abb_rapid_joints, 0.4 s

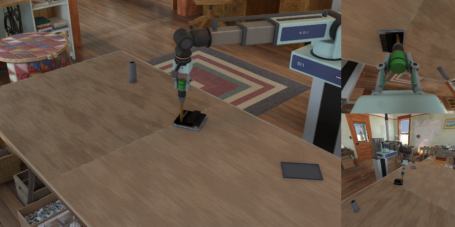R joints 23 92 119 119 -9 -94 127, 670 -305 212, -10 -13 -99, 50 -86 7, 35. Torso joints 685. Base. Camera 1782 924 1040, -56 -66 -50, -76 65 -1
MoveAbsJ [23.2,91.8,119.4,119.4,-9.0,-93.8,126.5], vmax, fine, tool0;
g_MoveTo 34.9;
Set_torso [685.2];
Set_base [0.0,0.0,0.0];

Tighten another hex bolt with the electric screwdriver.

MoveAbsJ [23.9,91.3,119.2,119.2,-8.1,-93.3,125.9], vmax, fine, tool0;
g_MoveTo 20.4;
